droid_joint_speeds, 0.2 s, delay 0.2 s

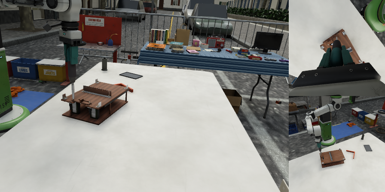R joints 98 77 -90 87 -103 89 116, 644 -400 1026, 0 0 -100, -79 61 0, 32. Torso joints 550. Base. Camera 1051 -1332 1266, -9 93 -36, 99 13 7

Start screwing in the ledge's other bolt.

[0.00, 0.01, -0.02, -0.01, 0.02, -0.01, -0.25, 1.00, 0.000, 0.000, 0.000, 0.00]
